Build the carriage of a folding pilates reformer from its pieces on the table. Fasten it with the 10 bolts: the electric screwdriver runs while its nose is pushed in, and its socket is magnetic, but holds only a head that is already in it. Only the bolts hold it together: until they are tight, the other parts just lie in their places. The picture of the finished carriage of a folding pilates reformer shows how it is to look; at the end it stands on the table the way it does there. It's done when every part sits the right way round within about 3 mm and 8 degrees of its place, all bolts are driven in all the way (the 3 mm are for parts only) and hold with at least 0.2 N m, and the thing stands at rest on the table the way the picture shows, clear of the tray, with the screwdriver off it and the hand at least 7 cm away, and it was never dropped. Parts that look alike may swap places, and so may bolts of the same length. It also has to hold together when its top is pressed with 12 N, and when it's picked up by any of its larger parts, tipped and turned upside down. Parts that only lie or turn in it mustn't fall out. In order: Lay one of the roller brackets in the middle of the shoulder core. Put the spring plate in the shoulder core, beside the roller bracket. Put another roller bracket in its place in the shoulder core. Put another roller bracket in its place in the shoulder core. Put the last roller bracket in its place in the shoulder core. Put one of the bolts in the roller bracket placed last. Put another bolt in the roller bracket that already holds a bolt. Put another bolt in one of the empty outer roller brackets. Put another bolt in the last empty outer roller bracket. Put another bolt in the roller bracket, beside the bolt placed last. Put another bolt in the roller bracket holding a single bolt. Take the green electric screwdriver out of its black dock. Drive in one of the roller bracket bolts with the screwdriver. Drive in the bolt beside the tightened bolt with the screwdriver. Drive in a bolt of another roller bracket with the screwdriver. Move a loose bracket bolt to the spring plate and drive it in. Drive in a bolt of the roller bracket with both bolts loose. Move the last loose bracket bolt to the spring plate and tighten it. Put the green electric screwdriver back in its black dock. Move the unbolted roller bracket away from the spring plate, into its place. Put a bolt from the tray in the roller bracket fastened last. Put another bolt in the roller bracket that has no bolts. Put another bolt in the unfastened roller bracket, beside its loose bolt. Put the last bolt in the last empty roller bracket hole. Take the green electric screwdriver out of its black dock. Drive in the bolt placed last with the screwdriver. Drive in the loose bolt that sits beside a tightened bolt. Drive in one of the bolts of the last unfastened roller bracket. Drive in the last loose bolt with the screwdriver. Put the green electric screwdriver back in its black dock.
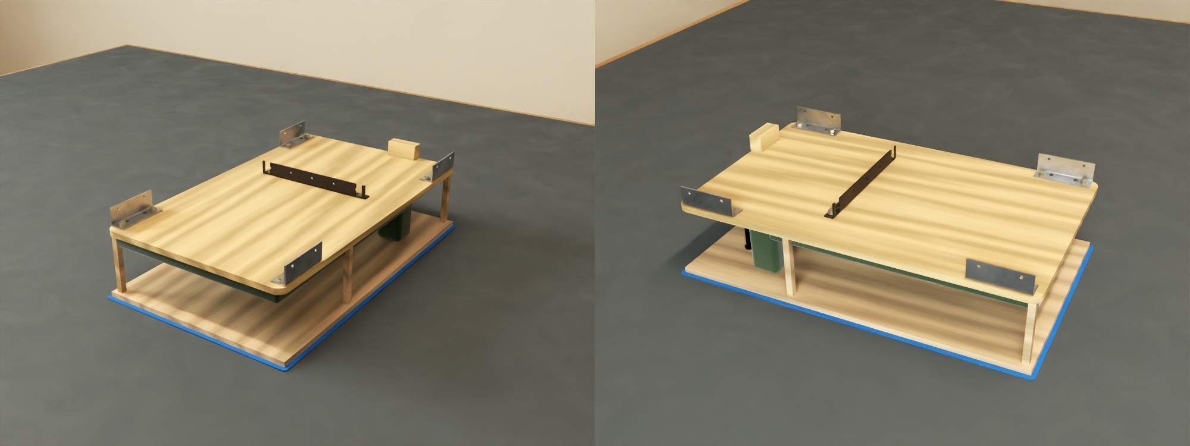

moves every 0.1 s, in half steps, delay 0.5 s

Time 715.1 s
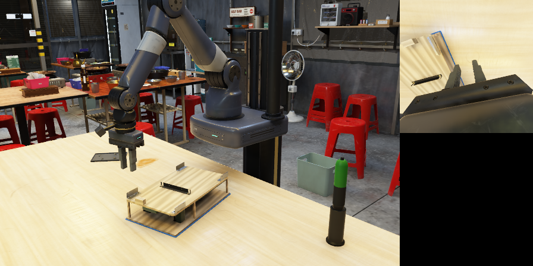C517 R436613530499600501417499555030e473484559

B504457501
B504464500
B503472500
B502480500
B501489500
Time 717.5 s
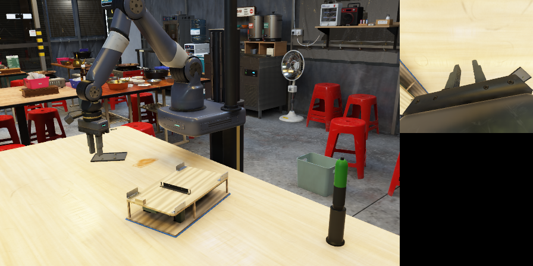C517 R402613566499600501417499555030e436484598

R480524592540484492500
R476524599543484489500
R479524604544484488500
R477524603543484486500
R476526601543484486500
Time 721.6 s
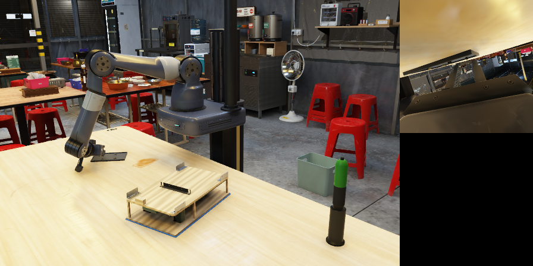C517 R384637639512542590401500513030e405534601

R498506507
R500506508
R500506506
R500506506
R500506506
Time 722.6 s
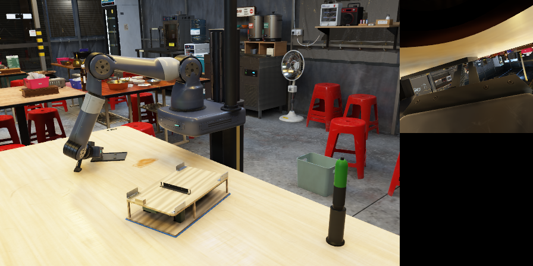C517 R383640640513542590401500514012e404537602

hold
hold
hold
hold
hold
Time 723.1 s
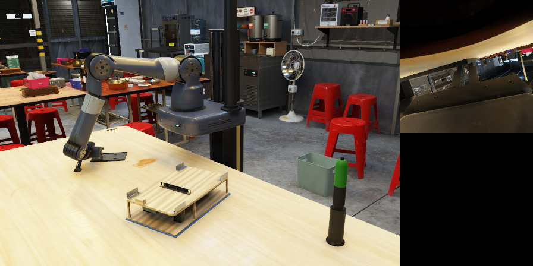C517 R383640640513542590401500514012e404538602

hold
R501500501
R503502500
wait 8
R501502501499502501488
hold
R501502501499500499500
hold
hold
hold
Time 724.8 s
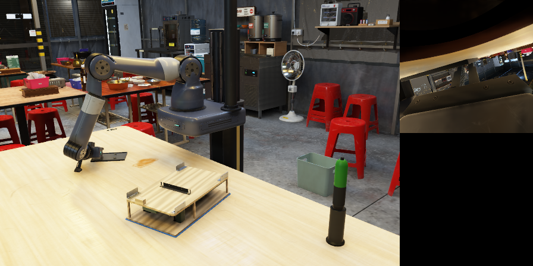C517 R383640640513541590401500515012e404538602

hold
hold
hold
hold
hold
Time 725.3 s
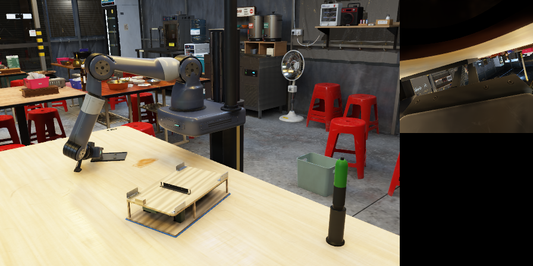C517 R383640640513542590401500515007e404538602

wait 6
R501500501
R503494503
R504484501
R503464500
R501448501
R501436501
R501430501
R500426497
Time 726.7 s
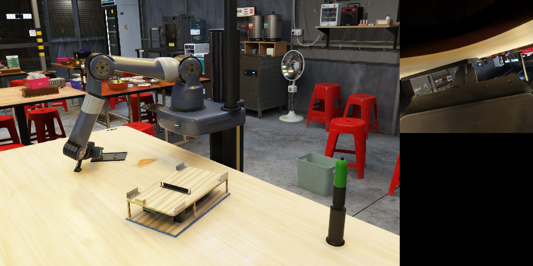C517 R383640640513542590401500515006e404537602

R503428494499500499500
R519442485494498497500
R536456474490498493500
R553474457486496488500
R564492446480494486500
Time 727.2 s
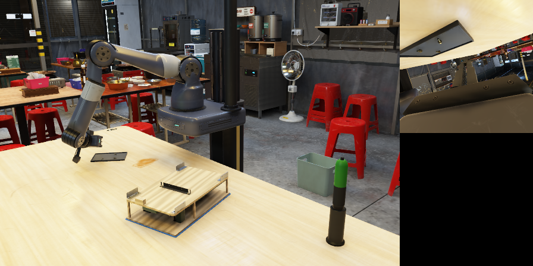C517 R383623640513542590401500514006e407520604

R576500440478492486500
R582500438475492485500
R582502438475492485500
R580504439476490484500
R580504436475490485500
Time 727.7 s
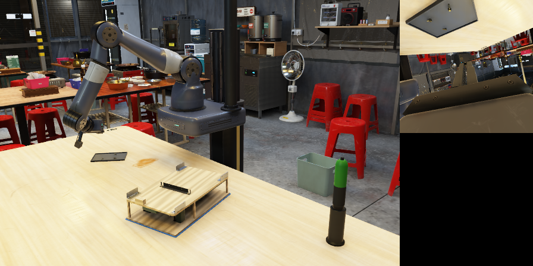C517 R390612634513548587401506512006e414508602

R582502435475490485500
R580502433475488485500
R577504433473488487500
R577506433473488487500
R579508435473488487500
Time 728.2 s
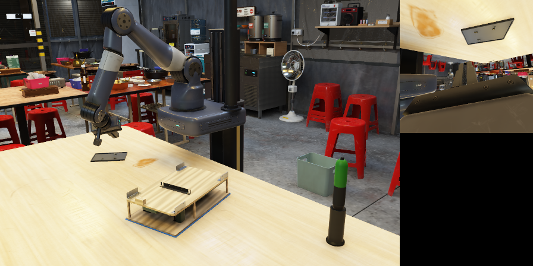C517 R413612614513565575403522498006e430495592

R579506432475486488500
R577502430475486488500
R577502433475486488500
R577502436475486491500
R579500435473484493500
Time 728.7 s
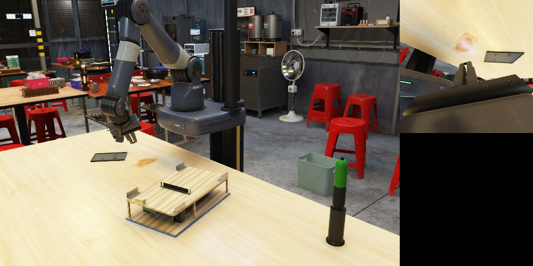C517 R433613598514578561407531482006e443489587

R576500435475484491500
R575502433475484491500
R575504433473484493500
R577504433475484494500
R580502433473484495500
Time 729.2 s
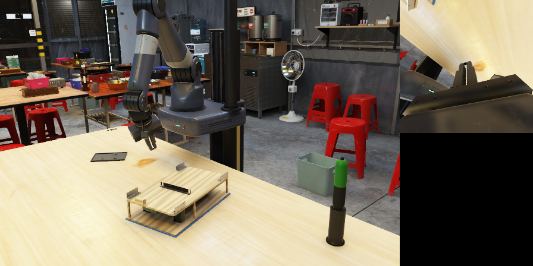C517 R457614577514590542414532459006e462483583

R583500436473482495500
R580498439475482497500
R579496435475482497500
R576496429475482497500
R572500436476484498500
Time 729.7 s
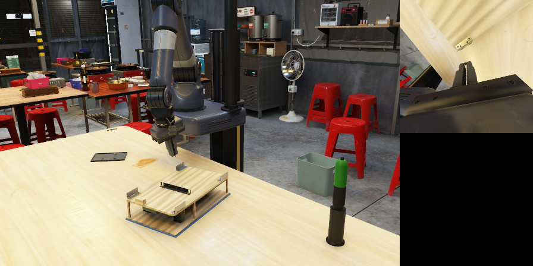C517 R478614559514596522424525440006e476481581

R567504443477484500500
R554508453480486500500
R539512462486490500500
R523512475492496500500
R511514489496498499500
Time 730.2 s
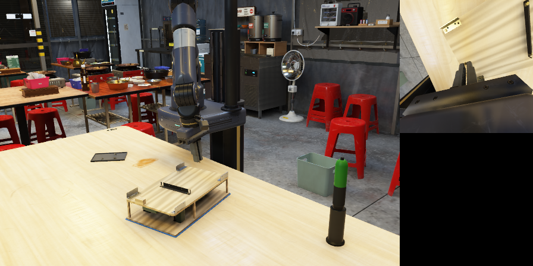C517 R498614542514599504436512425006e487482581

R503510497
R500508500
hold
R500502503
hold
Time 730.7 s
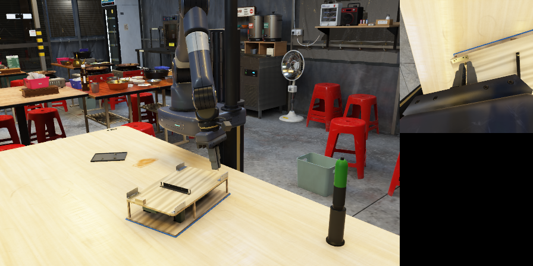C517 R511617530514599491444500417006e495485578

hold
hold
hold
hold
hold
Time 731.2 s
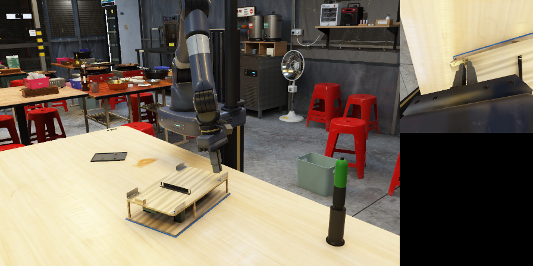C517 R512619530515598490444500417006e496487576

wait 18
R499500501
R499502501
R501506501
R501508501
R501510501
R499510501
R497510503
R497510503
R497510503
R499510501
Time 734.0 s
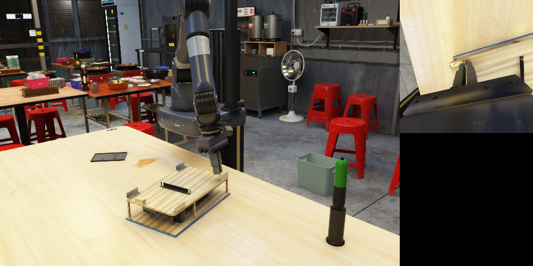C517 R512620530515598490444500417006e496488575

R499510501
R499510501
R499508501
R501506501
R500498503
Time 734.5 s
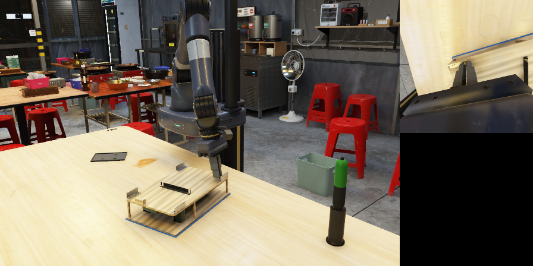C517 R511623530515598490444500417006e496490574

hold
hold
hold
hold
hold
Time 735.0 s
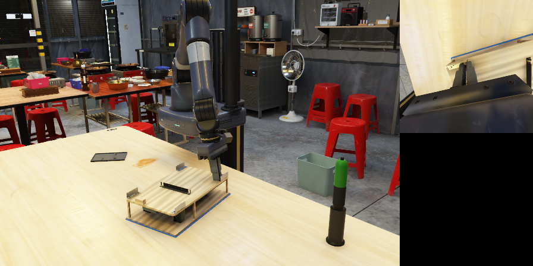C517 R511625530515598490444500417006e496492573

hold
hold
hold
hold
R499500504
R499502504
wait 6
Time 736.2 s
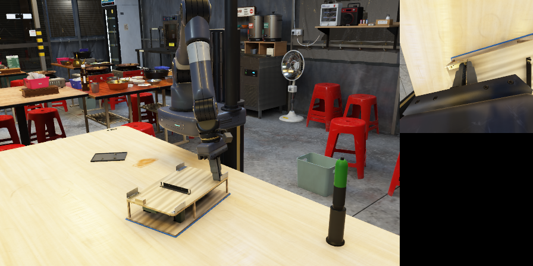C517 R511625530515598489444500417006e496492573

hold
hold
R500502503
R500502500
R500502500501500501500
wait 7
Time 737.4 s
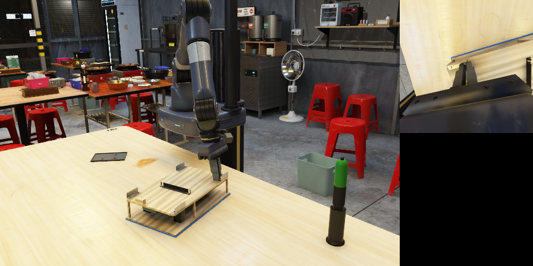C517 R511625530514599490444500417006e496492572

hold
R500498500
R500498503500500500514
R500498503500500500505
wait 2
R499498501500500500504
hold
R499498501499500499505
R499496501
R497494503500500500500
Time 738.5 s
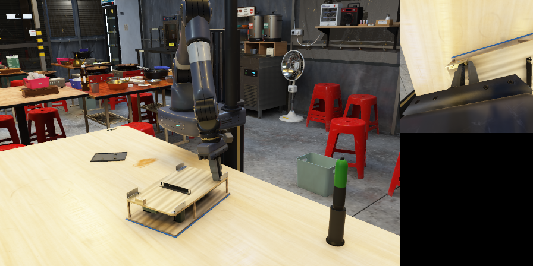C517 R512625530514599491444500417011e496492573

R497492503
R497492503
hold
hold
hold
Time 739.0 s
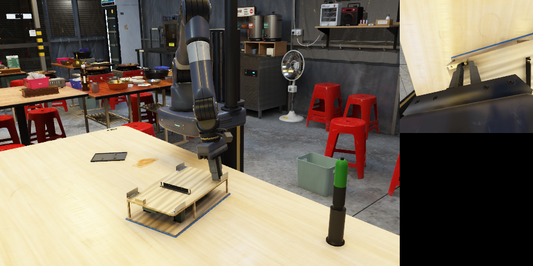C517 R511625530515598490444500417017e496491573

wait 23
R500496503
R500492503
R499486501
R496482504501502499500
R486478514501508496500
R474480525503516492500
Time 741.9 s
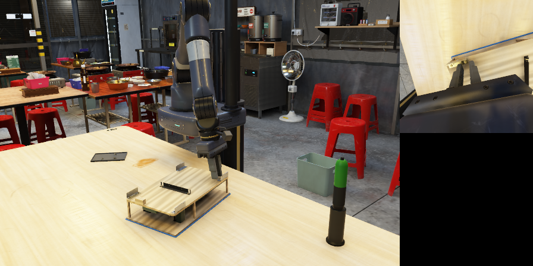C517 R511624530514598490444500417017e496490574

R460484539506526486500
R445490553509536483500
R435492563512542480500
R430494568514544478500
R428496567517544478500
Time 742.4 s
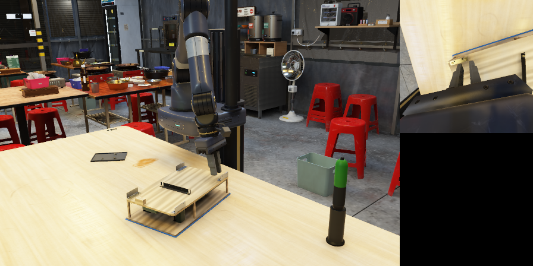C517 R510620531516598491442502419017e494487576

R431496564520544478500
R433496565520544478500
R430494568522542479500
R427492571524542479500
R425490572526540481500
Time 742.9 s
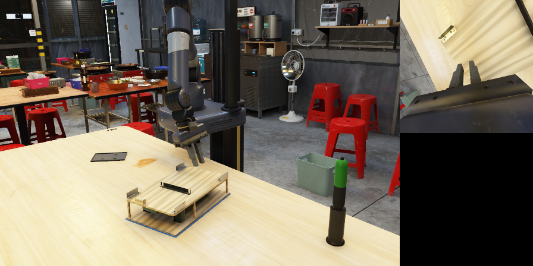C517 R492617548531595492418523447017e475482581

R424488568527540479500
R423488567530540479500
R424492565531538481500
R425494567531536481500
R425492567534536481500
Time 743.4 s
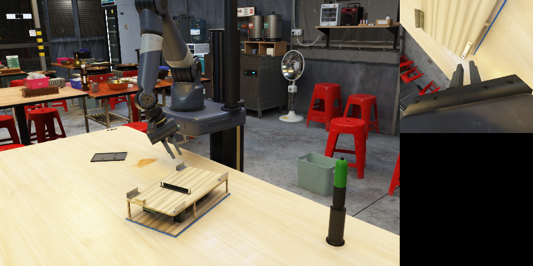C517 R475616564546588495412545487017e456482586

R425490567534534481500
R427496568537532481500
R428498570540532481500
R428496570540530481500
R427494568540530481500
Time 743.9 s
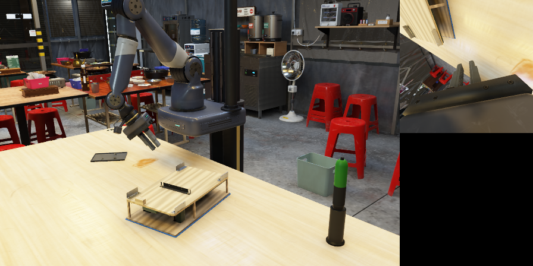C517 R452613585563577497429560537017e430487602

R425492567541528482500
R427492568544526482500
R428492567544524482500
R430492565544522482500
R434496561543520484500
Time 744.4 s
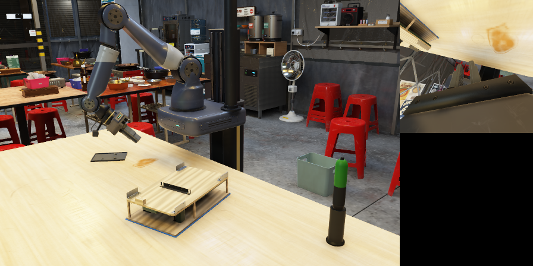C517 R432612603576564499458551575017e413496617

R443506556538518485500
R454524545530512488500
R470542529521506493500
R486562514513502496500
R497576503
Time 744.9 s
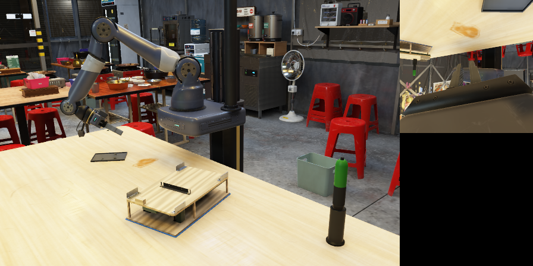C517 R412609621587550501487520597017e402509630

R501578499
R503568500
R503554500
R503538500
R503522500
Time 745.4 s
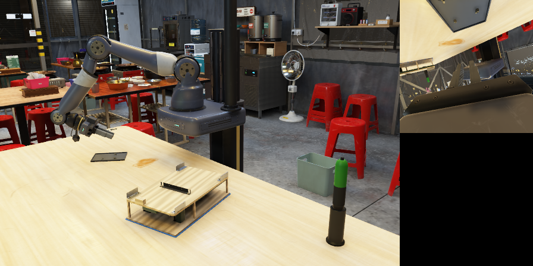C517 R403620630591541503497500600017e395528634

R501512501
hold
hold
R500500500
hold
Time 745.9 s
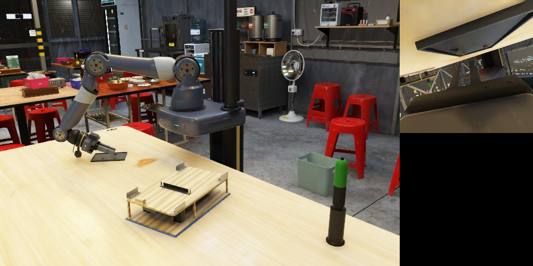C517 R403635630591541503497500600017e394539633

R501500501500502500500
hold
hold
hold
hold
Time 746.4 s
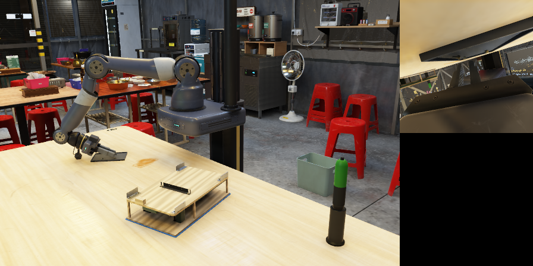C517 R403637630591542503497500600017e394541633

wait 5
R503498500500500500497
R503500500500500500507
R501504501500500500508
R501508501500502500500
R500508503
R500510503
R501510501
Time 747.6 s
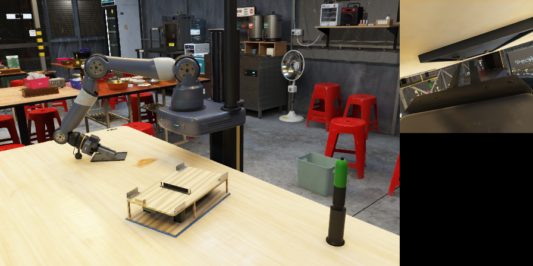C517 R403637630591542502498500600014e394541634

R503506500
R503504500
hold
hold
hold
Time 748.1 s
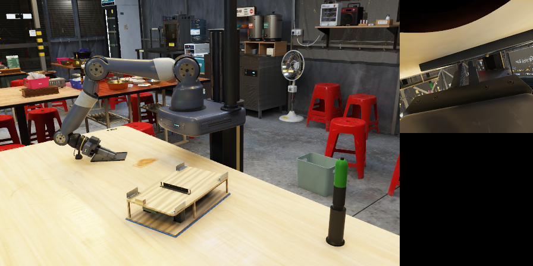C517 R403639630591542501498500600012e393544634

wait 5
R501502501500500503488
hold
hold
R501502501500500500500
hold
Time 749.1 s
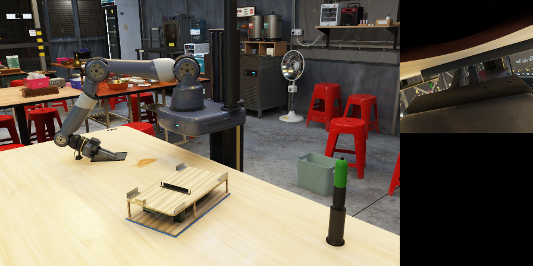C517 R403640630591541501498500600012e393544634

hold
hold
hold
hold
hold
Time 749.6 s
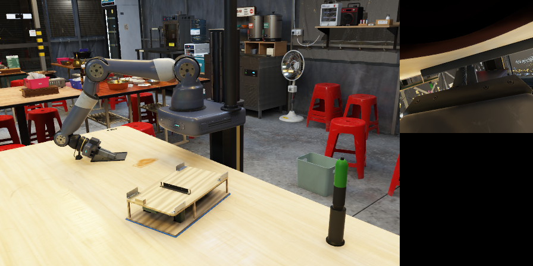C517 R403640630591542501499500600006e393544634

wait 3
R503498500
R503494500
R503488500
R503480500
R509476492494498503500
R516476479489496505500
R525478459480490508500
R535482441472486511500
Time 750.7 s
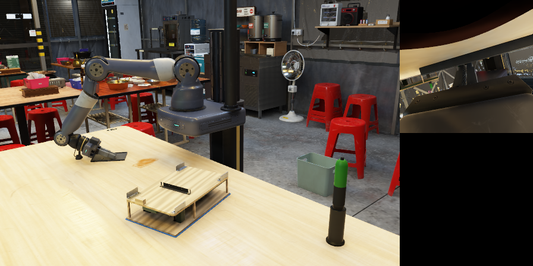C517 R403639630591542501498500600006e393543634

R545486426466484514500
R552488416460480516500
R552488413459478518500
R548484412460476519500
R548484412462476518500
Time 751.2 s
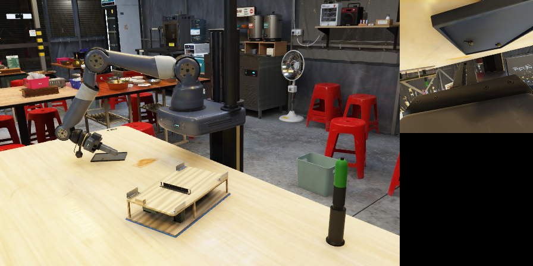C517 R407634624589546501492511599006e395534631

R551488409462474518500
R549488410462474518500
R548484414464472518500
R547484416467470518500
R544486416467470518500
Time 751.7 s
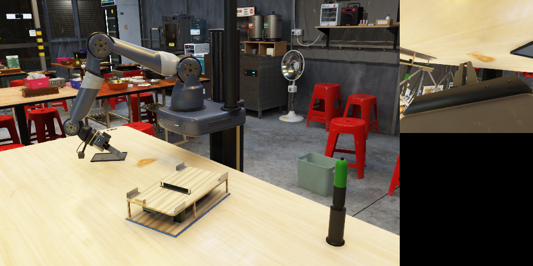C517 R420630600580560500468542585006e403519614

R547488416466468519500
R548490417467468518500
R549490413470468518500
R551492409470466518500
R551488409471464519500
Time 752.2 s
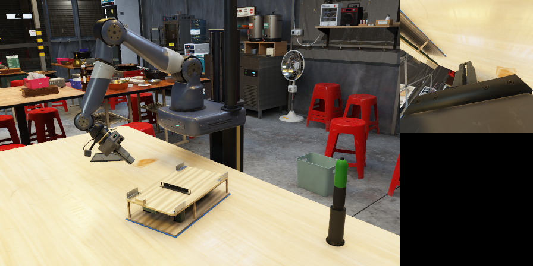C517 R434627575568573499439558555006e417507597

R549484410471464519500
R549484413474464519500
R549486416477462519500
R547486413477460519500
R547486410477460519500
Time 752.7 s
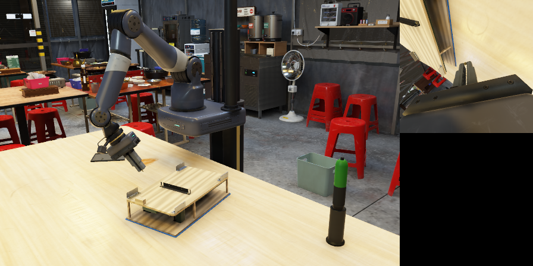C517 R447624551555583496418555514006e435500584

R548486412480462519500
R549488410481460521500
R548488412483460520500
R547484413483460520500
R545484417486460520500
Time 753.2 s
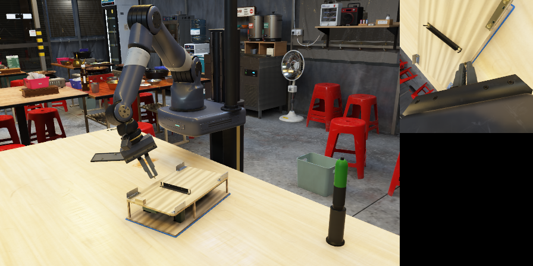C517 R460620526540591494412537471006e453497574

R545488423488460520500
R539496434490466518500
R530502451491474514500
R519508471494482508500
R510512487
